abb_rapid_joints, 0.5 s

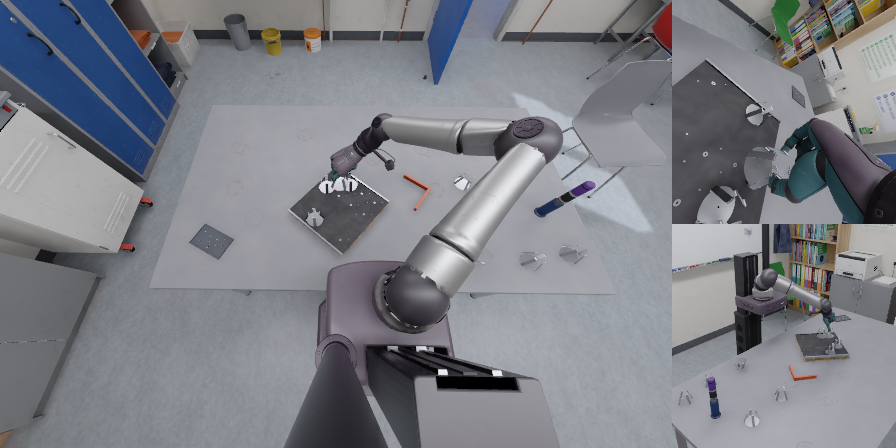R joints 38 69 63 94 -20 50 -116, 508 147 167, 24 21 -95, -60 80 3, 24, tips 15 18 124, 15 69 125, 7 45 63, -10 43 56, -22 42 51. Torso joints 746. Base. Camera 3 154 849, 41 1 -91, 1 -100 0
MoveAbsJ [38.2,69.4,62.8,94.0,-20.1,49.7,-115.7], vmax, fine, tool0;
g_MoveTo 23.8;
Set_thumb [15.1,18.3,124.2];
Set_index [15.2,69.4,125.0];
Set_middle [6.6,44.9,62.7];
Set_ring [-10.4,43.1,55.7];
Set_little [-21.8,41.8,51.0];
Set_torso [745.8];
Set_base [0.0,0.0,0.0];

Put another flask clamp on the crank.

MoveAbsJ [24.9,77.0,63.9,73.2,-27.9,85.5,-143.1], vmax, fine, tool0;
g_MoveTo 8.7;
Set_thumb [15.4,29.3,122.8];
Set_index [16.5,59.1,123.0];
Set_middle [6.6,44.7,63.3];
Set_ring [-10.6,42.8,55.6];
Set_little [-21.3,41.3,51.2];
Set_base [0.1,0.2,0.0];
